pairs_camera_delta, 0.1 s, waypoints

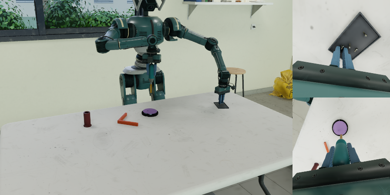R 33 -153 1743, -1 94 34, 96 10 -24, 33. L 551 34 2034, -2 94 34, -86 16 -49, 9. Base. Camera 1491, 1 -94 -34

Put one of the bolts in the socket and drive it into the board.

R: position x=+1 y=+0 z=+0 rotation rx=+0.0 ry=+0.2 rz=-0.1 grip=-18 | L: position x=+0 y=+2 z=+1 rotation rx=+0.1 ry=+0.0 rz=+0.1 grip=+1 | base forward=+0 left=+0 turn_left=+0.0
